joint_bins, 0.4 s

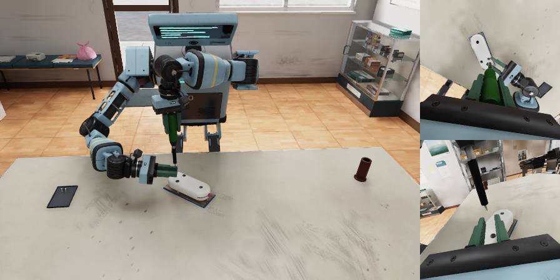R joints 72 39 -48 87 -49 58 -80, 539 -85 103, 0 99 -15, 100 0 0, 21. L joints 139 -7 -87 55 104 -101 84, 539 -79 287, 1 0 -100, 34 -94 0, 30. Torso joints 353. Camera 1402 -4 785, -84 5 -54, 6 100 0

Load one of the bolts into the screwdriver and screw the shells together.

157 136 91 140 75 123 176 48 115 148 124 161 125 149 139 1 131
